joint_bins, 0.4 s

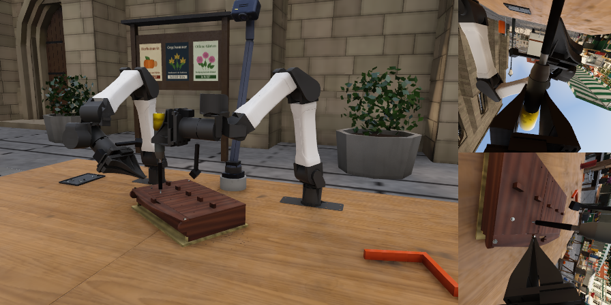R joints 1 10 110 54 39 4, 341 -158 114, 5 78 -62, -4 62 78, 2. L joints 40 9 119 -40 35 1, 331 -104 221, -7 -100 1, 100 -7 1, 29. Camera 1119 433 368, -91 -37 -19, -38 93 1

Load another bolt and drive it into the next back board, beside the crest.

128 128 128 128 128 128 0 126 129 128 128 128 128 83
